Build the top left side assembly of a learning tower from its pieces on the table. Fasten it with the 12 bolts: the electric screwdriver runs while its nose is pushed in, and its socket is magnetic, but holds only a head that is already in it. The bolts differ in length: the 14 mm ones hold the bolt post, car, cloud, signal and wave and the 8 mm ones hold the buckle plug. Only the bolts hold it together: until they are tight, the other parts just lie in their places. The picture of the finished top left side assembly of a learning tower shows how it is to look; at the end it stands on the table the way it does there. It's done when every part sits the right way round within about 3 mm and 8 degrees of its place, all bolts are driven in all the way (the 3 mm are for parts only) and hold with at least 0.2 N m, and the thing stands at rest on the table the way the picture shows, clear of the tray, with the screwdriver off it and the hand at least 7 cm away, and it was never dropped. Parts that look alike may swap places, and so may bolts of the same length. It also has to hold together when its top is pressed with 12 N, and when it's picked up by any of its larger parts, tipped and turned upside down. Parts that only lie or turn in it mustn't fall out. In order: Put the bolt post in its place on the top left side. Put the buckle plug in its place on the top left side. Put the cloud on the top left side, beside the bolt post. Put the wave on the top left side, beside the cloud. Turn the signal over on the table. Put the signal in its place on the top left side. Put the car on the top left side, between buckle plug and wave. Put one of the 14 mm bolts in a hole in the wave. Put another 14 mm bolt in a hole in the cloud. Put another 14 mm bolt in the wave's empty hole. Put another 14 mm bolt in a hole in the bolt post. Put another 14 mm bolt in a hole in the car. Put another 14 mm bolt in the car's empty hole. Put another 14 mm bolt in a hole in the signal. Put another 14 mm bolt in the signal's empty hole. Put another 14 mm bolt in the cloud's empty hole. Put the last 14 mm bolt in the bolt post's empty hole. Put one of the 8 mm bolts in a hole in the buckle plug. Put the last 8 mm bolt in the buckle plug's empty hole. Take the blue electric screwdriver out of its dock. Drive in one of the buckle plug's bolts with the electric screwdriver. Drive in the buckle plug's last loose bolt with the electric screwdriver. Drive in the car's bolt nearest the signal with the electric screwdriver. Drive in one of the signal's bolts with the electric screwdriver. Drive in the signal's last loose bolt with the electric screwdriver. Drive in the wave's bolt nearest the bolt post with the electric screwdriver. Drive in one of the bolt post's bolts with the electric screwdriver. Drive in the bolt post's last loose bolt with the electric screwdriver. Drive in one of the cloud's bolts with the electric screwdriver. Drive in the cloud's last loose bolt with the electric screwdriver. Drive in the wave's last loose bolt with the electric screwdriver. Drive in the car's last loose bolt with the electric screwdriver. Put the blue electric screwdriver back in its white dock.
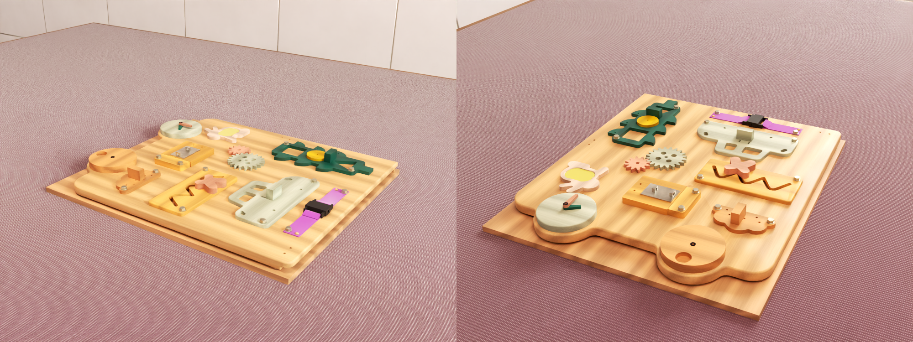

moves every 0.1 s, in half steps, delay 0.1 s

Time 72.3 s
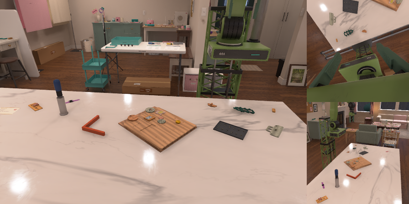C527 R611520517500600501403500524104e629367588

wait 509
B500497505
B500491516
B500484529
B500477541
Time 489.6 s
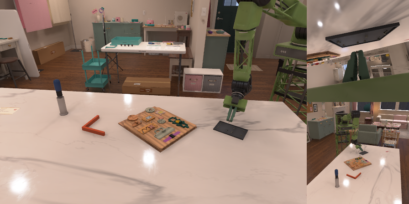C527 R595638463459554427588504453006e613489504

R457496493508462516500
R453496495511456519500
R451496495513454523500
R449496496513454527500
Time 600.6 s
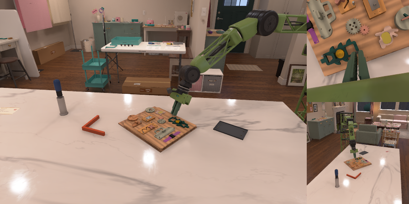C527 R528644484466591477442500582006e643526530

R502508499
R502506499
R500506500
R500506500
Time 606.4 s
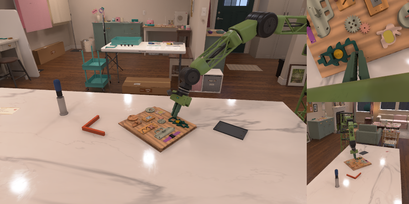C527 R528646484466591477442500582006e643528530

hold
hold
hold
hold
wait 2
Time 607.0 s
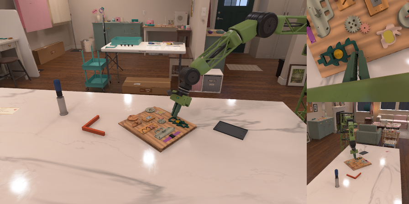C527 R528646484466591477442500582006e643528530

hold
hold
hold
hold
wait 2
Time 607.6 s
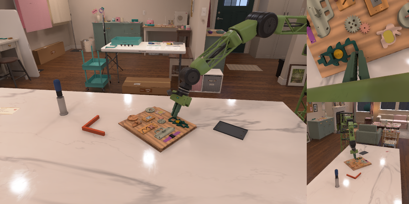C527 R528646484466591477442500582006e643528530

hold
hold
hold
hold
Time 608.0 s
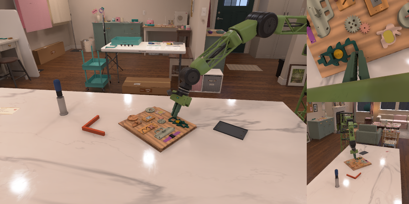C527 R528646484466591477442500582006e643528530

hold
hold
hold
hold
hold
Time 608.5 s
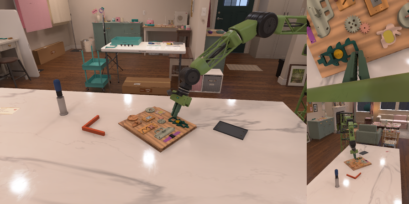C527 R528646484466591477442500582006e643528530

hold
hold
hold
hold
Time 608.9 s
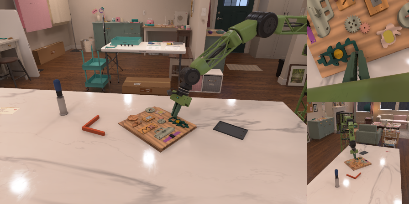C527 R528646484466591477442500582006e643528530

hold
hold
hold
hold
hold
